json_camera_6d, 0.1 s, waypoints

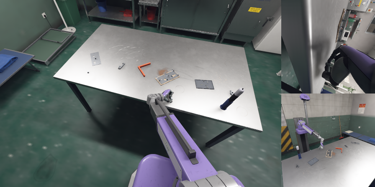R 258 41 1054, 85 40 34, 16 -81 57, 0, tips 18 34 104, 19 59 104, 6 34 78, -8 29 71, -17 31 63. Base. Head 17 55. Camera 894, 0 -57 -82
{"arm": {"position": [0.258, 0.041, 1.054], "rotation": [-0.501, 0.428, 0.752, 0.158, -0.809, 0.566], "gripper": 0.000, "thumb": [0.018, 0.034, 0.104], "index": [0.019, 0.059, 0.104], "middle": [0.006, 0.034, 0.078], "ring": [-0.008, 0.029, 0.071], "little": [-0.017, 0.031, 0.063]}, "base": [0.000, 0.000, 0.000], "head": [0.297, 0.960]}

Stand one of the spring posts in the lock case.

{"arm": {"position": [0.257, 0.040, 1.053], "rotation": [-0.502, 0.428, 0.752, 0.158, -0.809, 0.566], "gripper": 0.000, "thumb": [0.018, 0.033, 0.104], "index": [0.019, 0.060, 0.104], "middle": [0.006, 0.034, 0.079], "ring": [-0.008, 0.028, 0.071], "little": [-0.017, 0.030, 0.063]}, "base": [-0.001, 0.000, 0.000], "head": [0.292, 0.958]}
